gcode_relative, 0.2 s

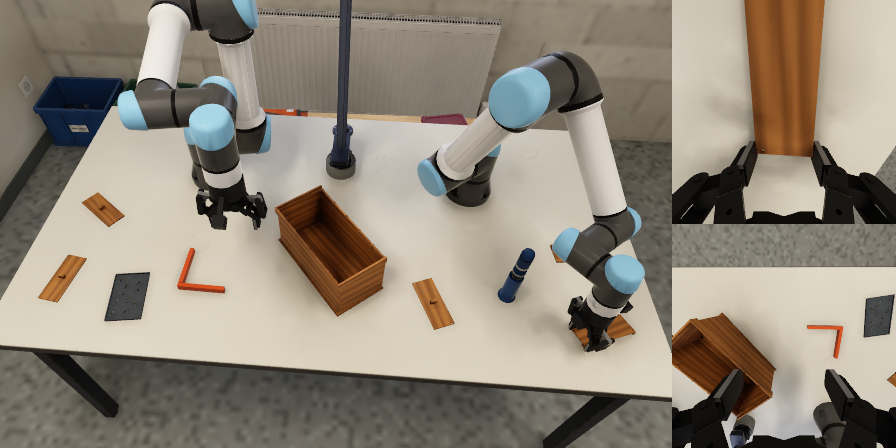R 524 -201 340, 1 1 -100, 0 -100 -1, 85. L 574 666 26, 4 5 -100, 93 36 6, 59. Camera 1195 72 1197, -62 -5 -78, -8 100 0

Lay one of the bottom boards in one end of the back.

T2 G91 G1 X0.9 Y-0.2 Z3.3 A0.0 B0.0 C0.0 S49.3
